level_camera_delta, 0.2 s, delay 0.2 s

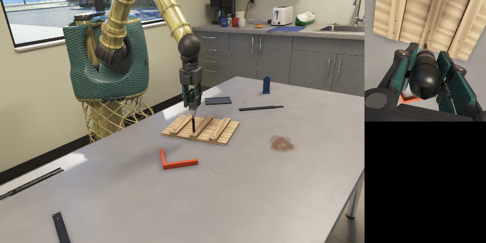R 15 439 1135, 0 100 5, 91 1 -41, 33. Base. Camera 1374, -3 42 91, 100 6 0

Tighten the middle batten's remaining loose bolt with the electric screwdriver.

R500499500500479500491 B500500500
